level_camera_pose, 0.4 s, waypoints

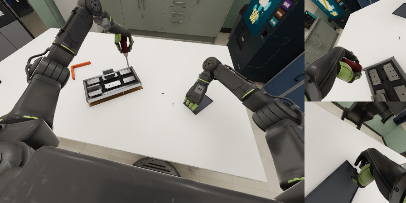R 218 531 324, -3 100 -4, -56 -5 -82, 2, tips 18 34 106, 19 59 108, 6 43 75, -10 40 66, -21 39 60. L -143 357 580, -3 100 -1, -84 -3 -54, 26, tips 14 -23 124, 23 -63 125, 6 -65 125, -10 -43 57, -22 -41 51. Base. Head 12 56. Camera 553, 0 83 56, 100 0 0
R555633331497600496444495418002t500500500i500500500m500500500r500500500l500500500 L464589395497600499416497446026t500500500i500500500m500500500r500500500l500500500 B500500500 E500500

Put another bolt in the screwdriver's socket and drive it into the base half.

R555633331497600495443494418001m500500499 L464591395497600499416497446012t502485497i499508497m500507497r500501500l501501500 B500499500 E503500
